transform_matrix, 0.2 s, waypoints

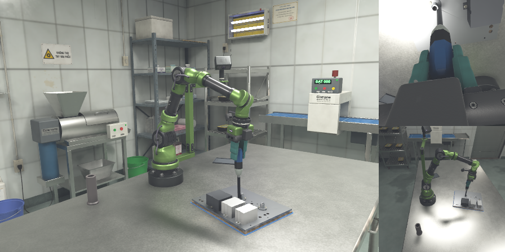R 393 11 952, -13 5 -99, -25 -97 -2, 30. Camera 948 -901 1259, -65 74 -18, 75 66 -2
matrix: 0.961 -0.246 -0.125 0.393 -0.242 -0.969 0.048 0.011 -0.133 -0.016 -0.991 0.952; gripper: 0.030

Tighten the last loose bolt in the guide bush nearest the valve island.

matrix: 0.961 -0.244 -0.127 0.392 -0.240 -0.970 0.049 0.011 -0.135 -0.017 -0.991 0.947; gripper: 0.000
